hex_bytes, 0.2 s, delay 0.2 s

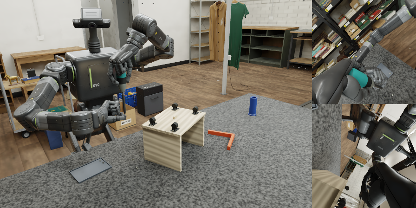R -138 384 901, 88 22 43, -44 -2 90, 0, tips 17 39 106, 19 51 108, 6 45 63, -10 43 56, -22 42 51. L -143 237 897, 0 100 0, 87 0 49, 29, tips 15 -23 124, 24 -68 126, 6 -67 125, -10 -43 56, -22 -41 51. Base. Camera 600, -2 35 94, 100 4 0

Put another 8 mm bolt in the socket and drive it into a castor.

800800800800800800FFF8008008008008008008008008008008008008008008007ED7F67A4800800800D97800800800800800800800800800800800800800800800800800800
